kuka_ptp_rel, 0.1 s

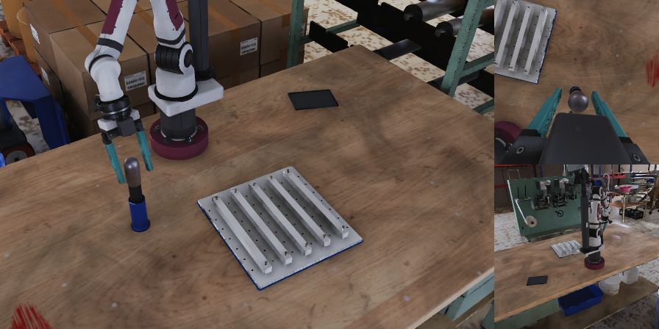R joints 56 8 126 16 45 -94, 246 -240 181, 34 2 -94, 8 -100 1, 60. Camera 1101 -553 968, -61 45 -65, 57 82 3

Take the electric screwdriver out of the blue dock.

PTP_REL {A1 0.19, A2 0.51, A3 0.36, A4 0.76, A5 -0.82, A6 -0.62}
